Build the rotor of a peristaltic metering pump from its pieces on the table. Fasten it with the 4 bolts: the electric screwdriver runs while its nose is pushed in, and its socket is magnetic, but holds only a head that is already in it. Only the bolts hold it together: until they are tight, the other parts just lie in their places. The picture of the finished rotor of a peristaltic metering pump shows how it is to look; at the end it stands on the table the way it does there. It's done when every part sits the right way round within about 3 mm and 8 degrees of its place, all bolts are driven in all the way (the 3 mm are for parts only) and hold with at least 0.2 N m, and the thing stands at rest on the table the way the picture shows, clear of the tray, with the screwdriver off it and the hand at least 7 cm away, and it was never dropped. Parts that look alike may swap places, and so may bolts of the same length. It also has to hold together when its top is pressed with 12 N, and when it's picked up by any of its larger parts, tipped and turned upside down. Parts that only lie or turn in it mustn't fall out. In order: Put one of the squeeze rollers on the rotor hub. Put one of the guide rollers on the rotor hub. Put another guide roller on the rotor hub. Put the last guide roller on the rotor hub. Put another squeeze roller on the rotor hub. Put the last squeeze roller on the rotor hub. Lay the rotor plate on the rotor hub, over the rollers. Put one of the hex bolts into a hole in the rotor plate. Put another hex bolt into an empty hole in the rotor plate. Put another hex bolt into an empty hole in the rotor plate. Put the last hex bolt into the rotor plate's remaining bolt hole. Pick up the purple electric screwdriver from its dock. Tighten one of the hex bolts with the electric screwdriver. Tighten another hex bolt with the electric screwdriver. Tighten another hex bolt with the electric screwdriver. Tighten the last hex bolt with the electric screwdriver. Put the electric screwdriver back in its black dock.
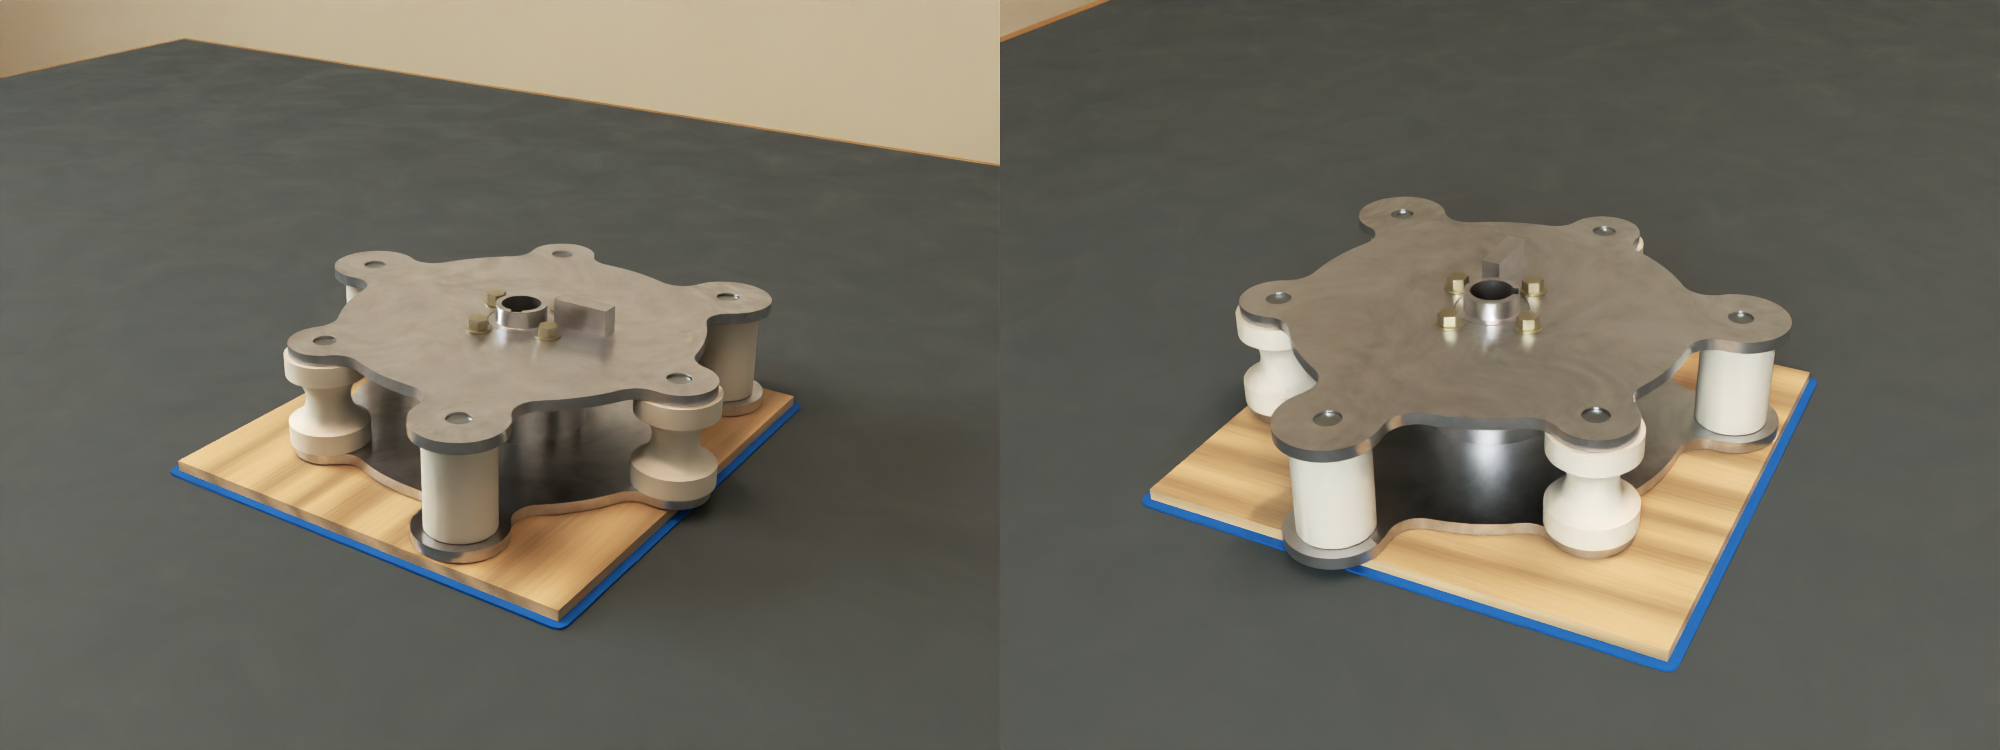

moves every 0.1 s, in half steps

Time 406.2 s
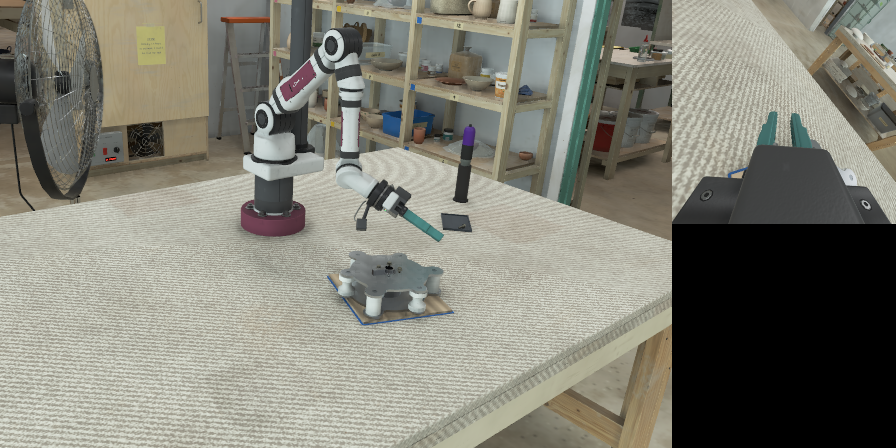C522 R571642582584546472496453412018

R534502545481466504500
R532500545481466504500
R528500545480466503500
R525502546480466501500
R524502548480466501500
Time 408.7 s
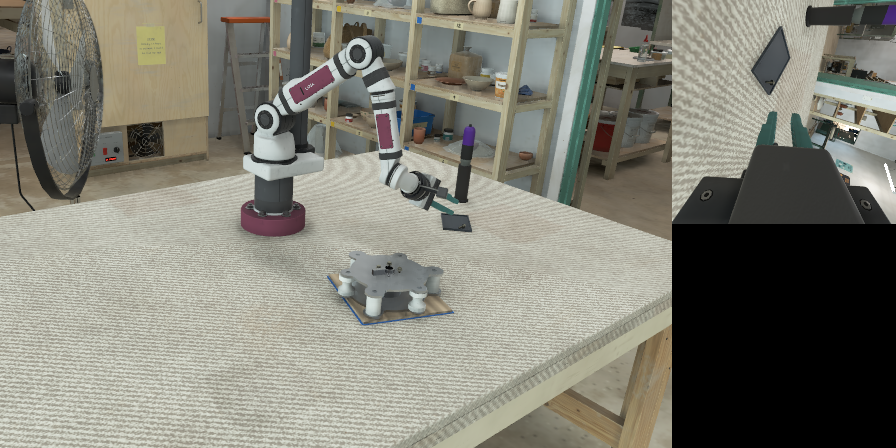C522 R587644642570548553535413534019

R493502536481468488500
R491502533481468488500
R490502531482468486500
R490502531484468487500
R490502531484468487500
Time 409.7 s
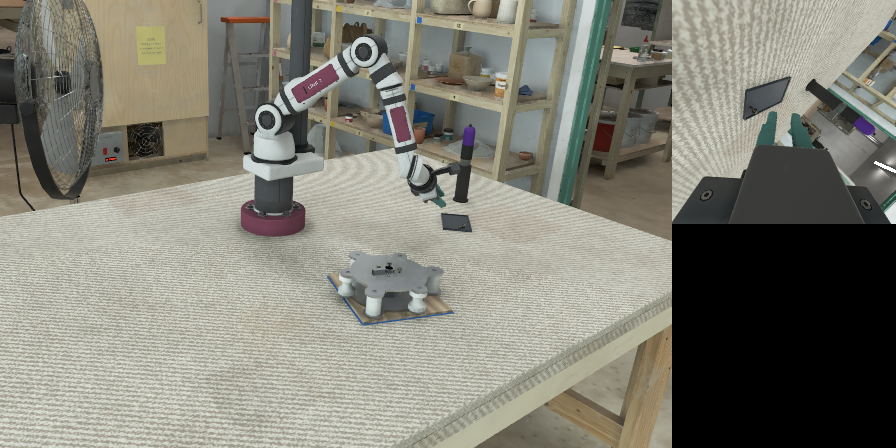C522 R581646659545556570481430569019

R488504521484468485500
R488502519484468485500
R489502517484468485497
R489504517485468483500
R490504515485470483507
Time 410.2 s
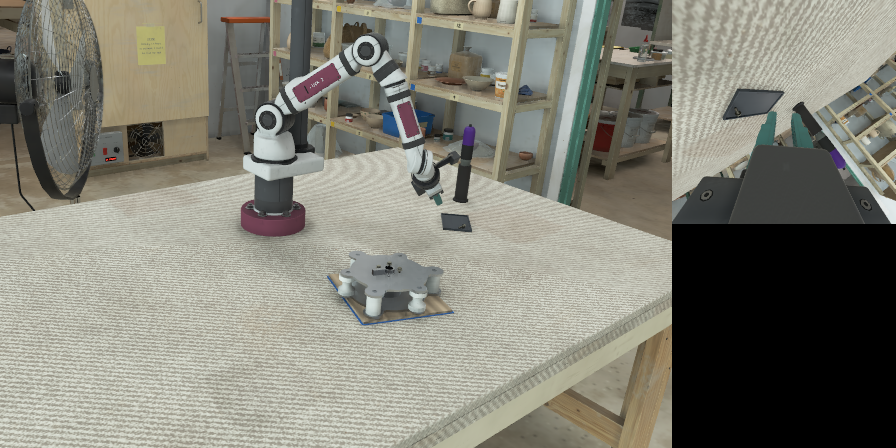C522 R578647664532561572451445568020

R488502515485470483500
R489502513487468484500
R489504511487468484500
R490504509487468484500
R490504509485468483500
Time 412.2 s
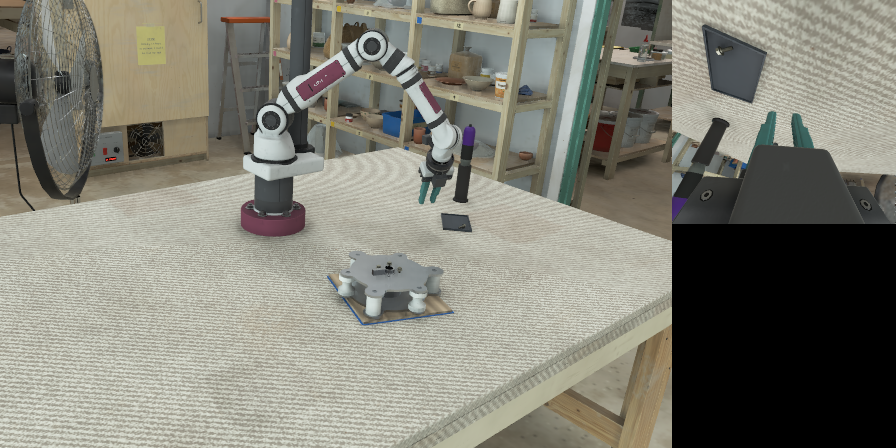C522 R572652667497586552404512475021

R503502497494484493500
hold
hold
R500500500500500500500
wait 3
R501500498497494497500
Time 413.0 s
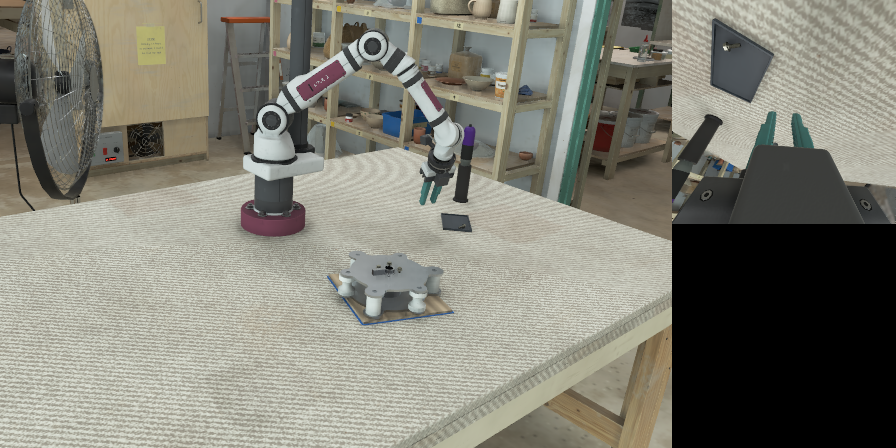C522 R572652667496587549406514467021

R503502497492480493500
R507502494490470487500
R507504492490466487500
R509504493488464487500
R509504493488464487500
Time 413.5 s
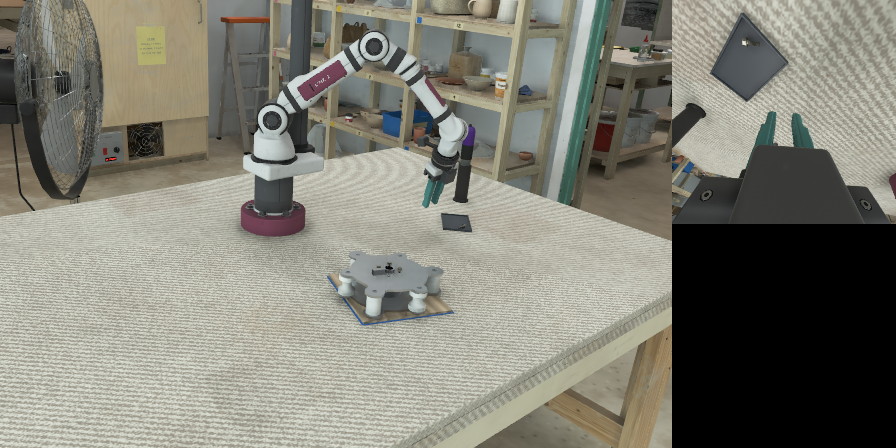C522 R574653665493592539421519441021

R512504492488466487500
R514504492490466487500
R514504492490466487500
R514502492487466489500
R514502492487464489500
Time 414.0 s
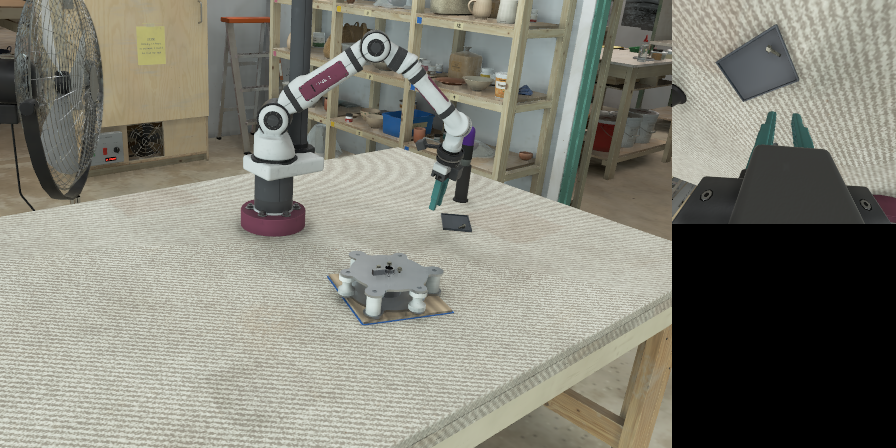C522 R577654663493596528443519420021

R516502493489464489500
R518504492489466489500
R519502495488466491500
R519502495487464490504
R520502493487464490500
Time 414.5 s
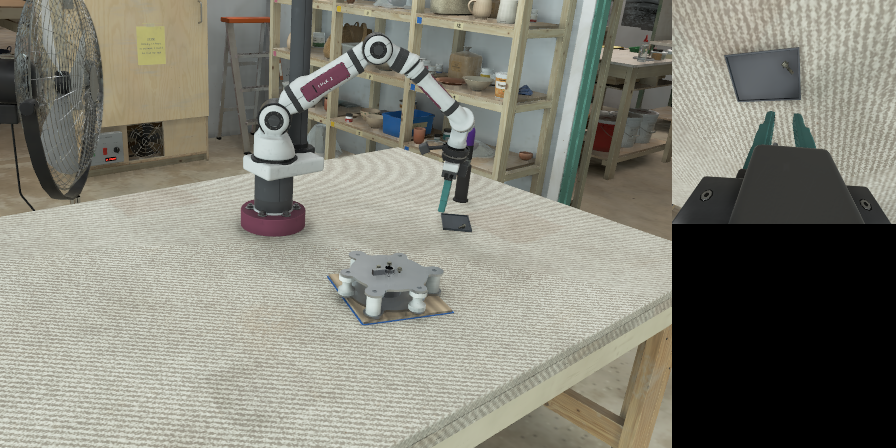C522 R582654661494599515474513404024

R520502493488466491500
R522502493488466491497
R523502496486464492500
R525502497486464492507
R525502497488464493500
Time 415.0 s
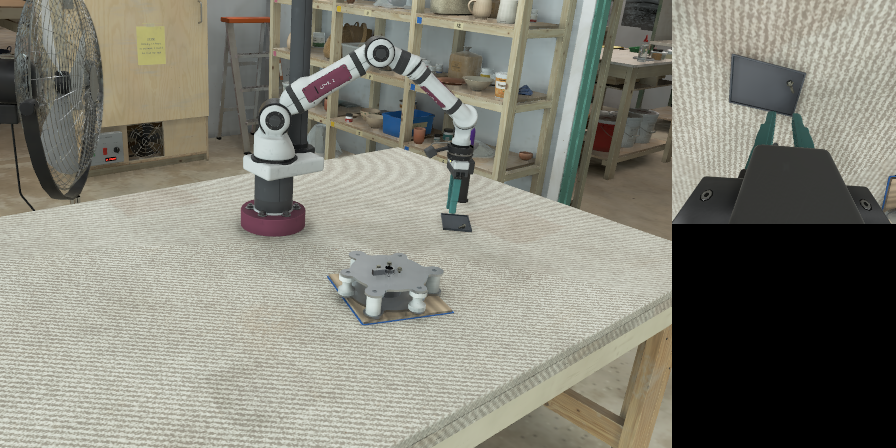C522 R588655659499600501511501401022

R525502497488464493500
R527500497486464492500
R527500497486466492500
R526500499487468495505
R523500500487470495500
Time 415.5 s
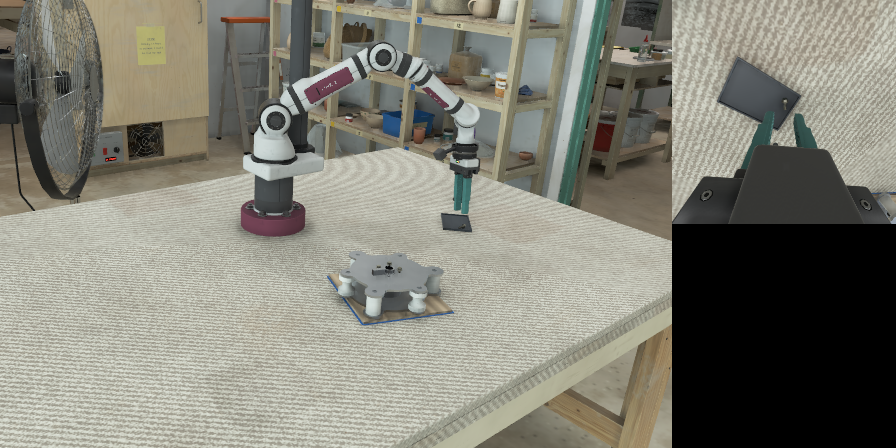C522 R595655658505599491538489408027

R520500499489476496497
R513502501493484497500
R508502501496490499500
hold
hold
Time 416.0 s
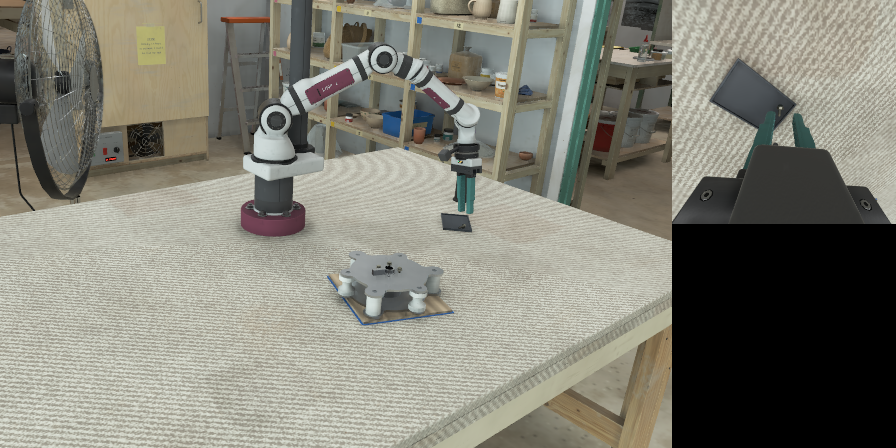C522 R598655658509599486550483415024

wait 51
R500500500500500500503
R500504500
R498510499500500500494
R498520499
R499528497500500500489
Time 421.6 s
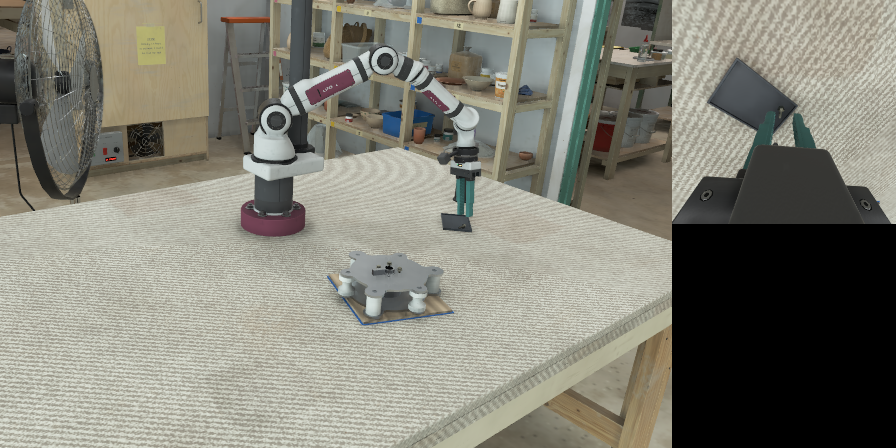C522 R598658658509599486550483415017

R499532497
R500532500
R500524500
R500518500
R500512500
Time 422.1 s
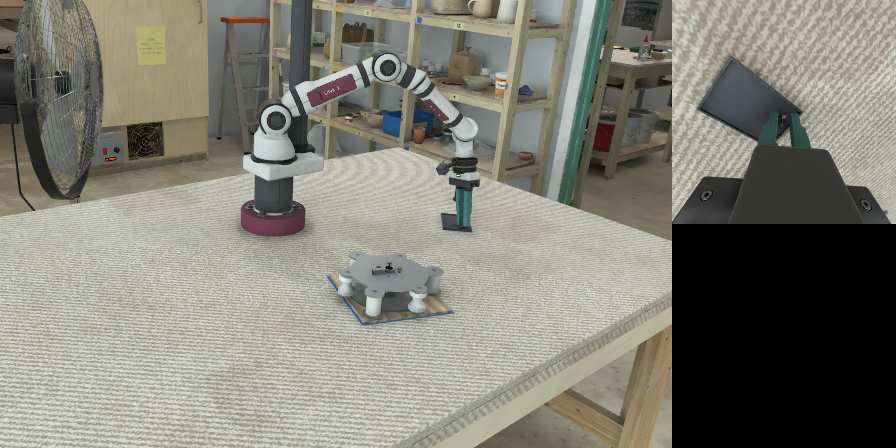C522 R598665657508599486550483415016

R499508502
hold
hold
R500500500500500500493
hold
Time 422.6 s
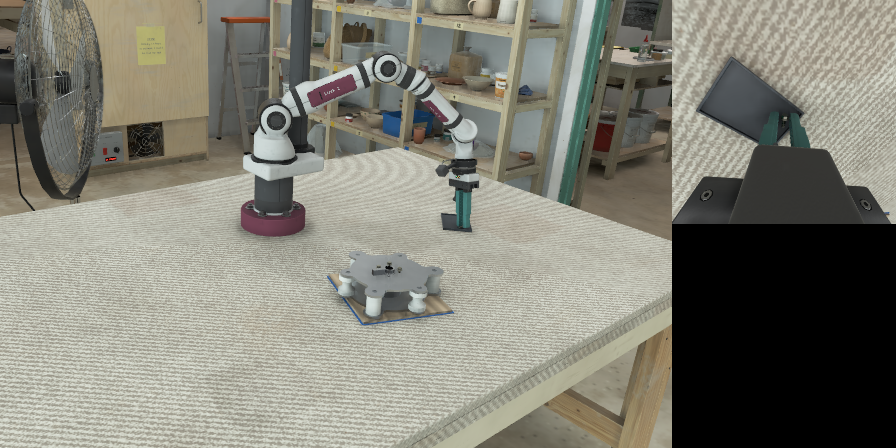C522 R598666658509599486550483415015

hold
R500500500500500500496
hold
R500500500500500500496
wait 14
R500496500
R500492500
R500486500500504500500
R500482500502510501500
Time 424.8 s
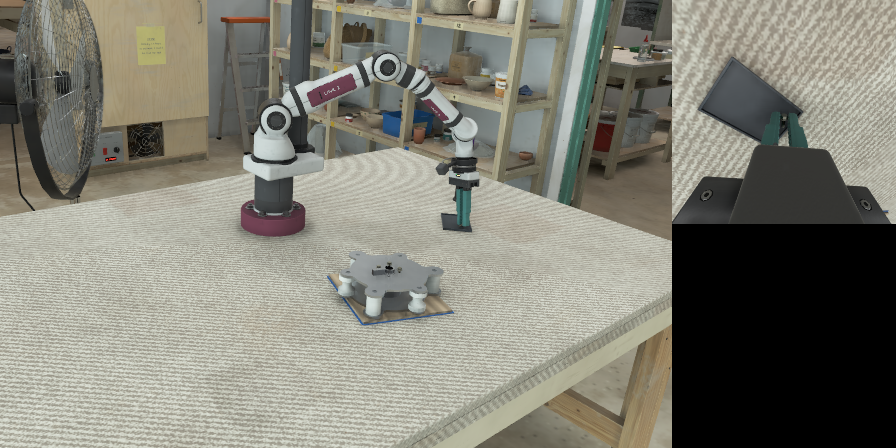C522 R598664658509599485549483415011

R500480500503518499500
R499484502504524500500
R499490504504530500500
R500496504504534500500
R499500504504536500500
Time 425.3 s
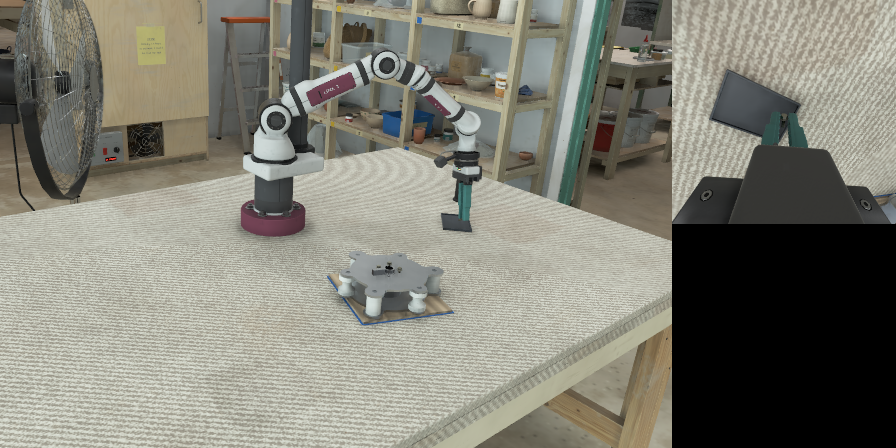C522 R598661658506599487531486406011

R499500502504536500500
R501500503504538500500
R500500504504538501500
R500500504504538501500
R499500504504536500500
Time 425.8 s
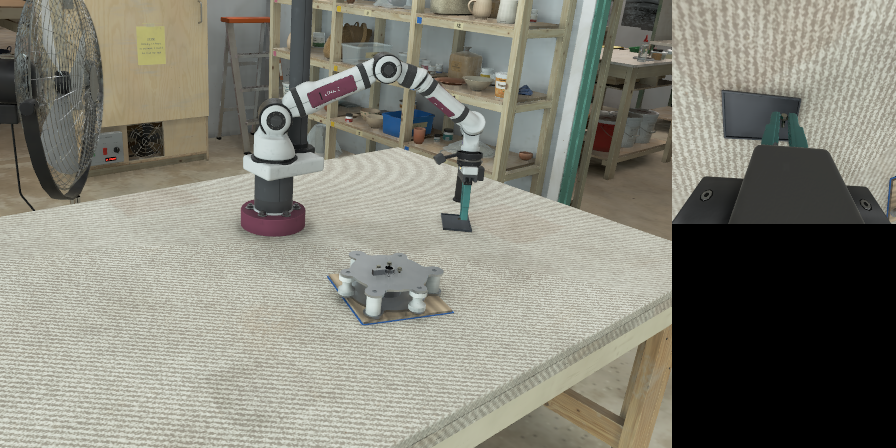C522 R597661659502599489497489401011

R499502504503536499500
R499500502502538501500
R501500503502538501500
R501500503504538501500
R499500504501536503500
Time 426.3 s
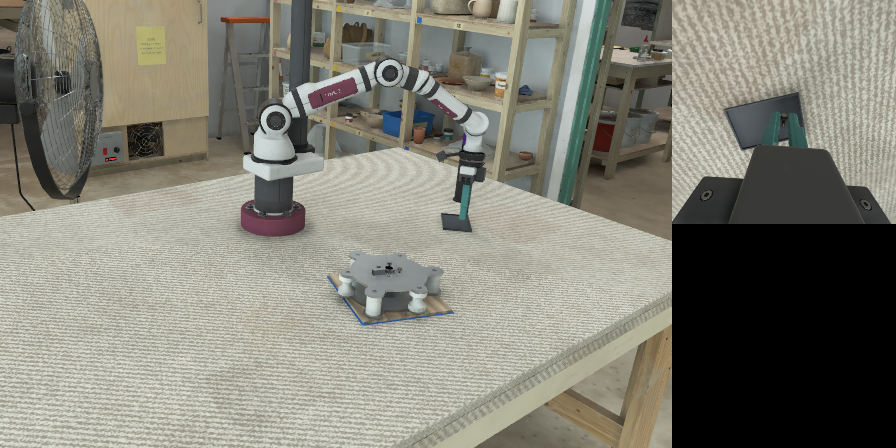C522 R597661660498600492461492408011

R499500504501536503500
R500500504502538501500
R499500502501538503500
R499500502499536502500
R499500504499536502500
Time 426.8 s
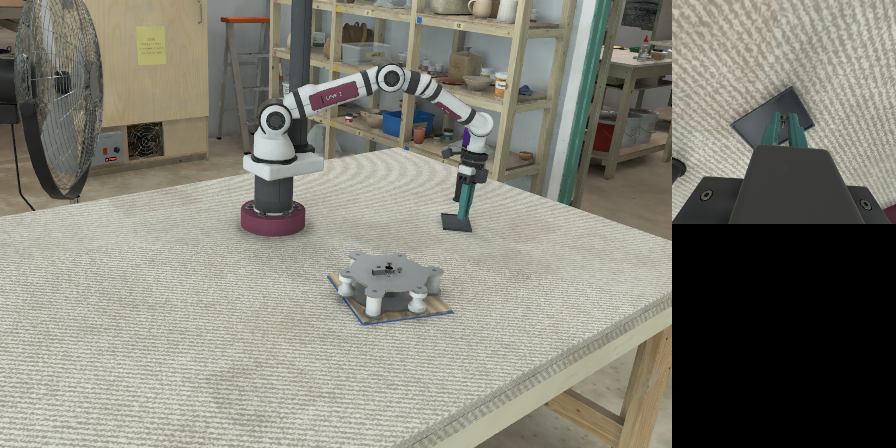C522 R597661661494600494435492425011

R500500504499538502500
R501500503499538502500
R499500502499538504500
R499500504499536504500
R499500504499536504500
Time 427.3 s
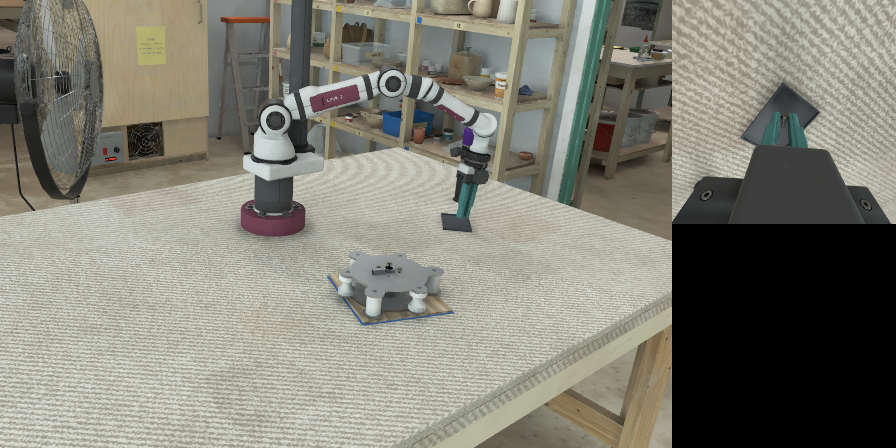C522 R596661662489599496412489455011

R500500504499538504500
R500500504499538504500
R499500504499536504500
R499504504497534503500
R499508502497530503500
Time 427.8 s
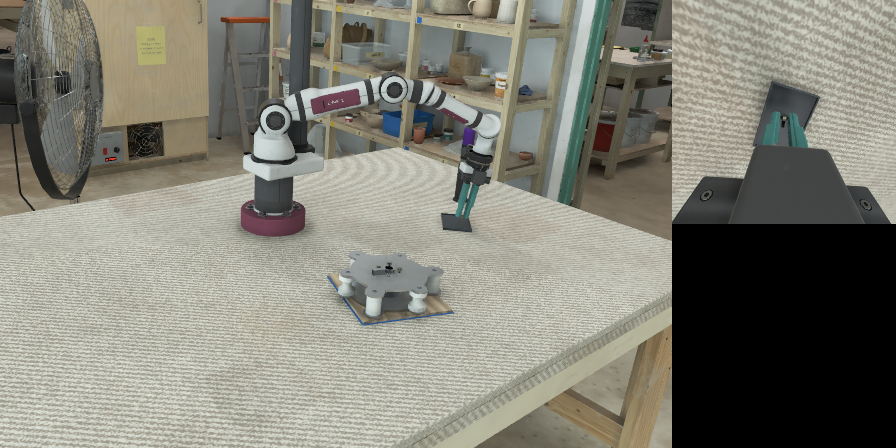C522 R596661663485599499402485484011

R499512502499522502500
R499516502499514502500
R499516502500508500500
R500516500
R500512500
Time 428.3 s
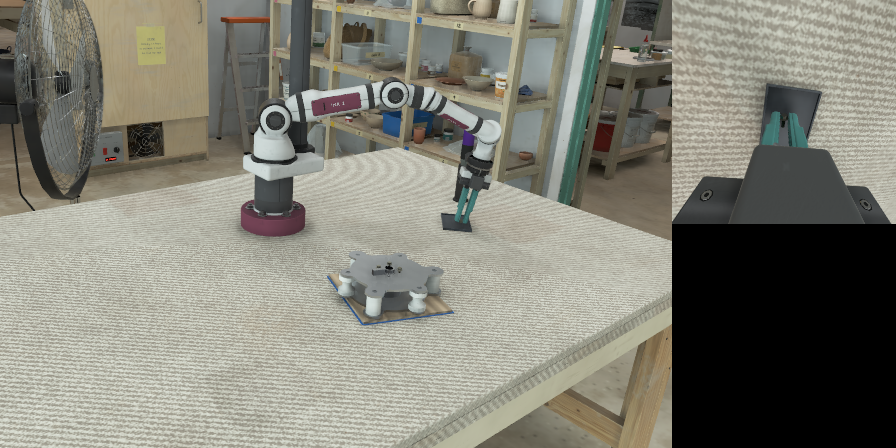C522 R596664664484599500401484499011

R500508500
hold
R500500500499500502514
R500500500499500502505
hold
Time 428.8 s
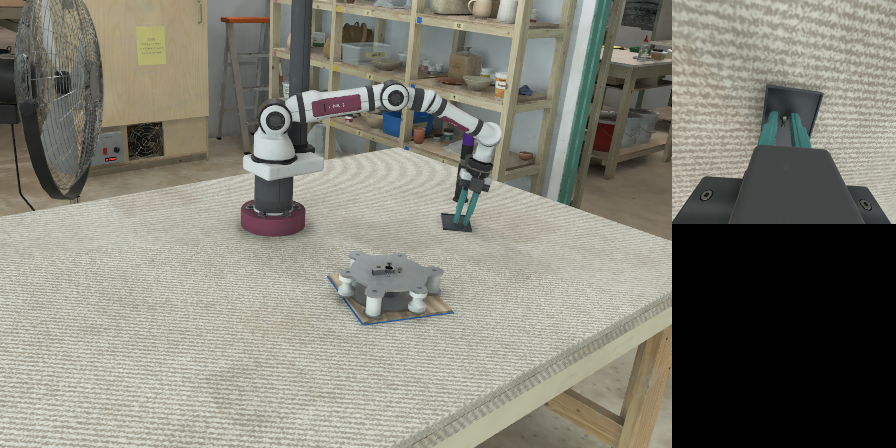C522 R596666664483599500401483499016

hold
hold
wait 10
R500498500
R500494500
R502490501503500499504
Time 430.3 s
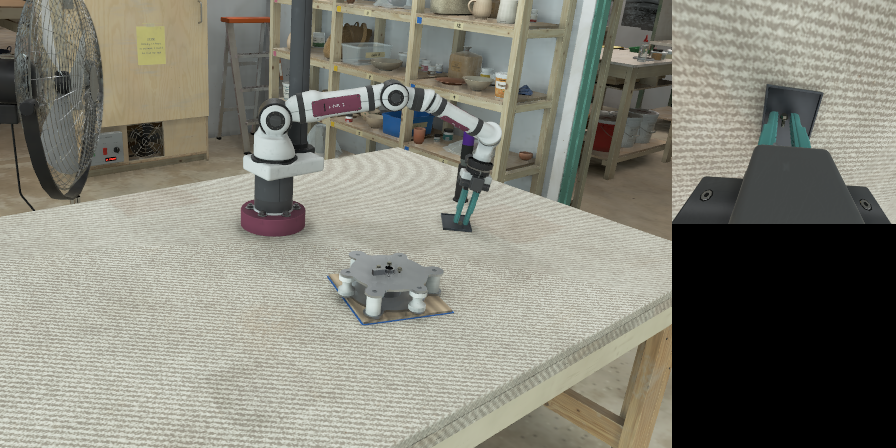C522 R596665664483599500401483499016

R502484501507502498500
R500482500514502497500
R498484499524502499500
R500488500531502497500
R500490500536502497500
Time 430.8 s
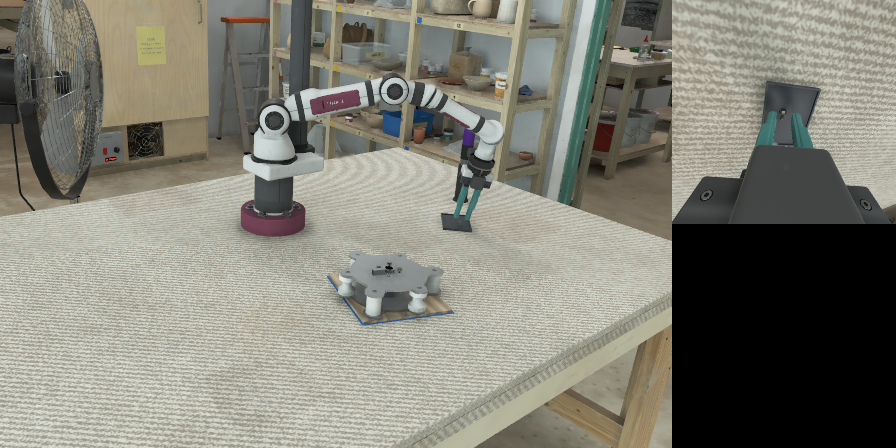C522 R596661664485598516401485498020

R500492500536504497500
R499494502538504495500
R499492502539504494500
R500492500539504494500
R501492498539504494504
